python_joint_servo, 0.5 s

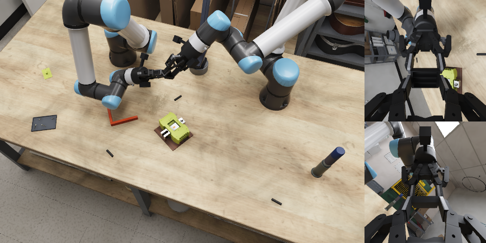R joints 2 33 131 -22 31 -147, 301 -71 277, 2 86 51, 62 -40 67, 50. L joints 44 -14 130 158 85 98, 301 -29 302, 43 -54 -72, -62 41 -67, 51. Camera 1011 281 1221, -47 -18 -86, -34 94 -1
right.servo_j([0.033, 0.570, 2.281, -0.381, 0.536, -2.561])
right.gripper.move(0.050)
left.servo_j([0.767, -0.253, 2.262, 2.763, 1.477, 1.711])
left.gripper.move(0.051)

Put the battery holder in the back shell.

right.gripper.move(0.065)
left.servo_j([0.766, -0.267, 2.261, 2.747, 1.477, 1.710])
left.gripper.move(0.041)
